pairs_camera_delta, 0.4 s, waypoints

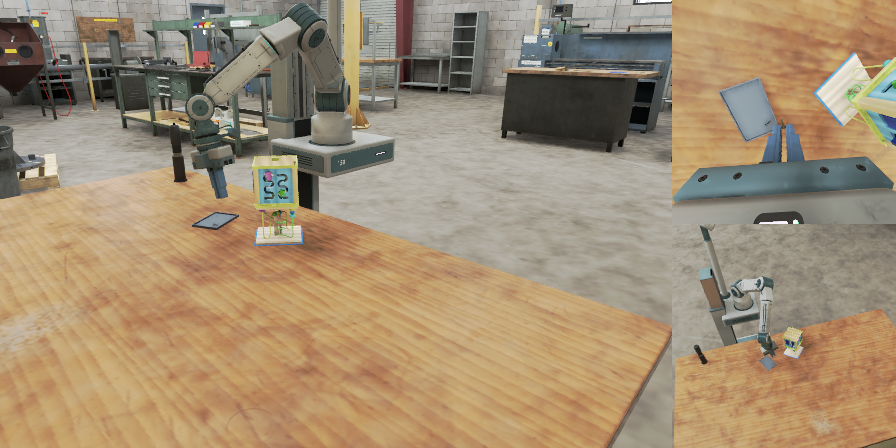R -303 -80 1298, 18 95 26, 81 0 -58, 6. Base. Camera 1231, 0 -94 -35

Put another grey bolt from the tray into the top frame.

position x=+27 y=-64 z=-54 rotation rx=-16.6 ry=-25.1 rz=-19.5 grip=-1 | base forward=+0 left=+0 turn_left=+0.0
